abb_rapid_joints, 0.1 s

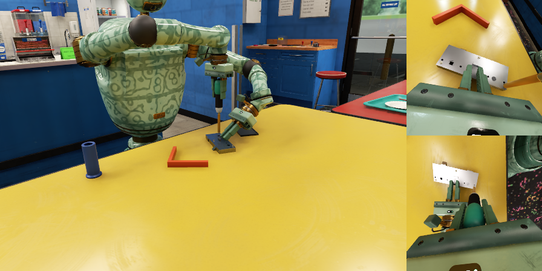R joints 115 -8 -97 84 -106 98 150, 420 119 175, 0 0 -100, -100 -1 0, 34. L joints 74 42 -82 88 140 -67 118, 490 85 31, -20 -76 -61, -97 25 0, 12. Torso joints 234. Base. Camera 1215 -626 411, -72 60 -35, 65 76 -3
T_ROB_R: MoveAbsJ [115.5,-8.3,-97.5,84.0,-106.2,98.5,149.9], vmax, fine, tool0;
T_ROB_R: g_MoveTo 34.2;
T_ROB_L: MoveAbsJ [73.7,41.9,-82.5,87.6,140.3,-66.7,117.9], vmax, fine, tool0;
T_ROB_L: g_MoveTo 12.4;
Set_torso [233.6];
Set_base [0.0,0.0,0.0];

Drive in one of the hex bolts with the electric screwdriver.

T_ROB_R: MoveAbsJ [115.2,-8.4,-97.8,84.2,-106.6,98.0,150.2], vmax, fine, tool0;
T_ROB_R: g_MoveTo 24.6;
T_ROB_L: MoveAbsJ [73.5,41.8,-82.6,87.4,140.1,-66.7,117.8], vmax, fine, tool0;
